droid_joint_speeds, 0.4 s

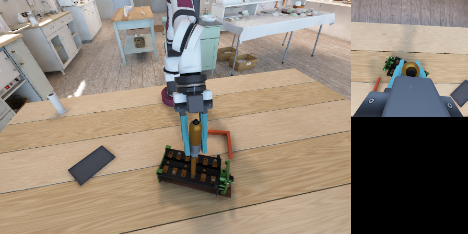R joints 5 27 90 -9 42 -13, 536 -42 225, 45 -2 -89, -6 -100 0, 29. Camera 762 -117 539, -74 10 -66, 17 98 -4

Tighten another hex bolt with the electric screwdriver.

[0.00, 0.03, 0.04, 0.02, -0.08, 0.02, 1.00]
